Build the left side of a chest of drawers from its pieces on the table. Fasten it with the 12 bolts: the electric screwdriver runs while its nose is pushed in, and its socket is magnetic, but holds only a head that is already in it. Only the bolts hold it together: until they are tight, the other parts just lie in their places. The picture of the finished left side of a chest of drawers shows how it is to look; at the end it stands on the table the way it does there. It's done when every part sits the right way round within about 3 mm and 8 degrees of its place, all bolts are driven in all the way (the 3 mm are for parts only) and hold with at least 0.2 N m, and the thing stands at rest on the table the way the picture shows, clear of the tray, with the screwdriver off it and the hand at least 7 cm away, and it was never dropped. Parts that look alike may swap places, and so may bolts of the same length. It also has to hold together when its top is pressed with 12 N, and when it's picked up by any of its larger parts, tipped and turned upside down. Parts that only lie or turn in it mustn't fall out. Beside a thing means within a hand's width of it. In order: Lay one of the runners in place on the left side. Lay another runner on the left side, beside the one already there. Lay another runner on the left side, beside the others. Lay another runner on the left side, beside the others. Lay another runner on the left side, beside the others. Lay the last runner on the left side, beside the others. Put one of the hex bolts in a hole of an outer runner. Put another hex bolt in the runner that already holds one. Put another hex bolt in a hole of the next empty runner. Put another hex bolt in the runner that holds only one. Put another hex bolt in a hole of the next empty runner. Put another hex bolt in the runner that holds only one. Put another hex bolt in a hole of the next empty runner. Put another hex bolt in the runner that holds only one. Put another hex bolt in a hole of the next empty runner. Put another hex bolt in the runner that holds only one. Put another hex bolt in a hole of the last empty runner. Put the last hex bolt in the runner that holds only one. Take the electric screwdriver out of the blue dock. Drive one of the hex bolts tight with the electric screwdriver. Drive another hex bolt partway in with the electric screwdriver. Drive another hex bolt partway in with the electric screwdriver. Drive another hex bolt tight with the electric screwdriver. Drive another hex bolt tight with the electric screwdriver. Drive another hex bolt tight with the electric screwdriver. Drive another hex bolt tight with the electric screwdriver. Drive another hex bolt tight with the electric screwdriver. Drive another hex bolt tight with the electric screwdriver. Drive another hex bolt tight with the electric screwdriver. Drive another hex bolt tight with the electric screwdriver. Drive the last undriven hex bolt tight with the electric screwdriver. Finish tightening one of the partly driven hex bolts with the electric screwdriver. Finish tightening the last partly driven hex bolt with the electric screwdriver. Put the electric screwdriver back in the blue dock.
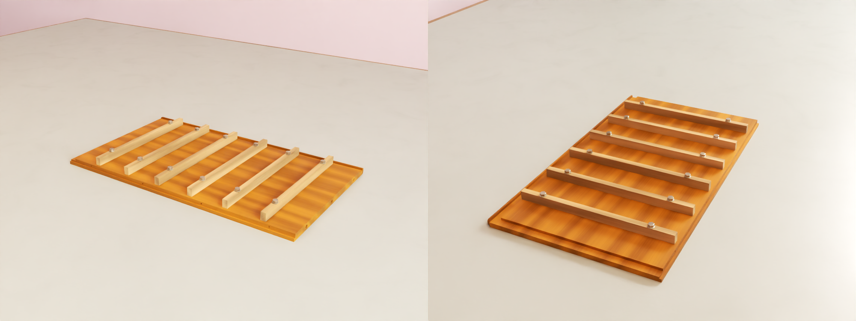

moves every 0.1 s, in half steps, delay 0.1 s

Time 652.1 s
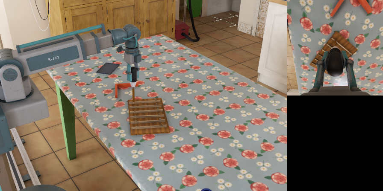C530 R481688625500600499569501572036e459633615

R511500491507500507500
R515502489510500510500
R522504483514500515500
R527504480518500520500
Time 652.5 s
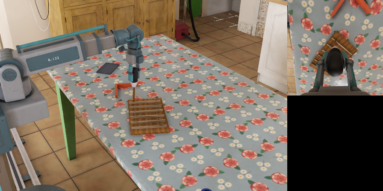C530 R483688624495600504569501572036e462633612

R532506476521500522500
R534508473522500525500
R534510473522500525500
R533512474523500523500
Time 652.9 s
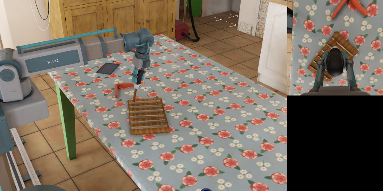C530 R488689620481597515569502573036e473635605

R529512476519500521500
R524508480517500517500
R518500485511502512500
R514488490
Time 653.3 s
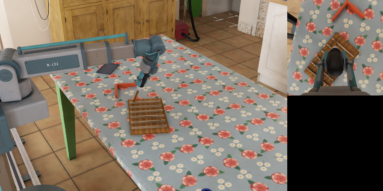C530 R492691616469591526568503573036e485639596

R516470502500500497500
R525456513492500490500
R542454527484500481500
R555460536478500475500
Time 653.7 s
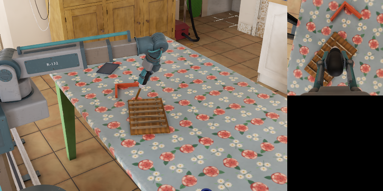C530 R496686616471592525569502573036e488636595

R562470541475500470500
R561480543475500470500
R556488539476500471500
R547496533478500475500
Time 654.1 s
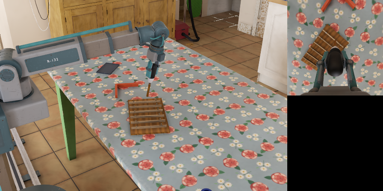C530 R505681623486598511569501573036e490628607

R539504528483500478500
R532508520485500482500
R522514513491500489500
R514516508495500494500
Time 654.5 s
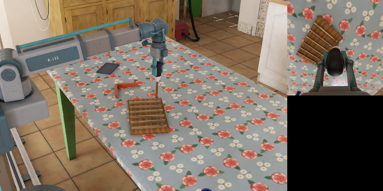C530 R512682627498600501569501572036e490627617

R506510502498500496500
R502504501
hold
hold
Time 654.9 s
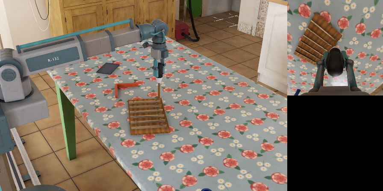C530 R513684628500600499569500572036e490629619

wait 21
R496498499
R486500500
R477500498
R477502498
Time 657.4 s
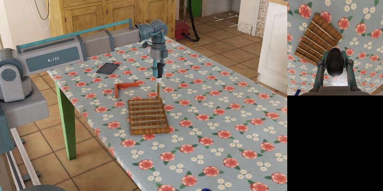C530 R512684628500600499569500572036e489629619

R481502499
R488502499
hold
R497500500
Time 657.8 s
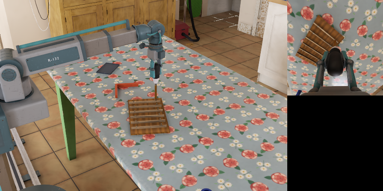C530 R509685628501600499569500572036e486630619

R500502500
R500502500
R500504500500512500500
R500502500500550500500
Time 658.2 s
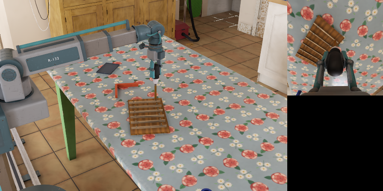C530 R509685628500600499569500572036e486630619

R499502502500590500500
R500500500500618500500
R500502500500630500500
R500502500499632502500
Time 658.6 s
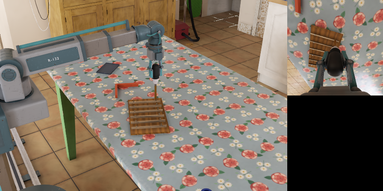C530 R509686628500600499595500531036e486631619

R500502500499620502500
R500502500499582502500
R500502500500530500500
R500502500500466500500
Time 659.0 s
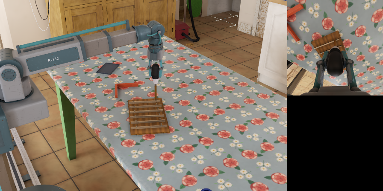C530 R509686628500600500596500471036e486631619

R500502500500414500500
R500502500500382500500
R500502500500370500500
R500502500501366498500
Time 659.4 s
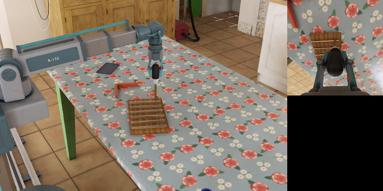C530 R509686628500600499599500515036e486631619

R500502500501378498500
R500502500501416498500
R500502500500454500500
R502502501500482500500
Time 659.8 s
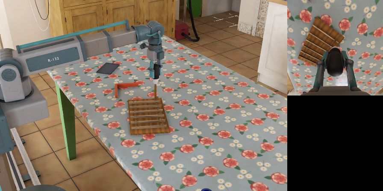C530 R509686628501600499572500569036e486631619

hold
hold
R500502500
hold
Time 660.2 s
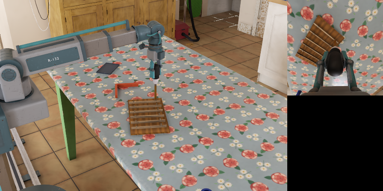C530 R509686628501600499569500572036e486631619

R503500500
R504498501
hold
R503500502
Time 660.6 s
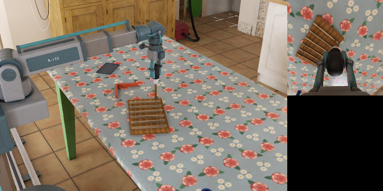C530 R509686628501600499569500573036e486631619

hold
R499498502
hold
R497498500
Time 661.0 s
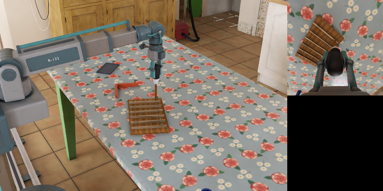C530 R510686628500600499569500573036e486631619

R498500499
R500500497
hold
hold
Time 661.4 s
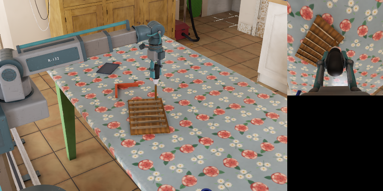C530 R509686628501600499569500573036e486631619

R501498498
R502498501
hold
hold
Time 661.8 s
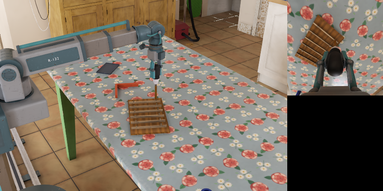C530 R509686628500600500569500573036e486631618

R500498500
R498498499501510498500
R498500499501546498500
R498500499500588500500
